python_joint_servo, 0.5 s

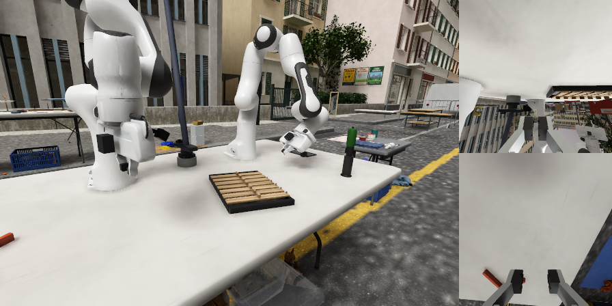R joints -36 -9 32 151 7 36 70, 482 -402 191, 0 0 -100, 99 17 0, 30. L joints -34 7 14 156 35 59 16, 336 371 92, -30 -67 -68, 92 -40 0, 6. Camera 1008 -524 355, -76 61 -25, 62 78 2
right.servo_j([-0.635, -0.151, 0.553, 2.636, 0.126, 0.636, 1.213])
right.gripper.move(0.030)
left.servo_j([-0.599, 0.121, 0.250, 2.727, 0.619, 1.022, 0.280])
left.gripper.move(0.006)

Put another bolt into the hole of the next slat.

right.servo_j([-0.635, -0.151, 0.553, 2.636, 0.128, 0.635, 1.212])
left.servo_j([-0.557, 0.298, 0.469, 2.616, 0.877, 1.055, 0.336])
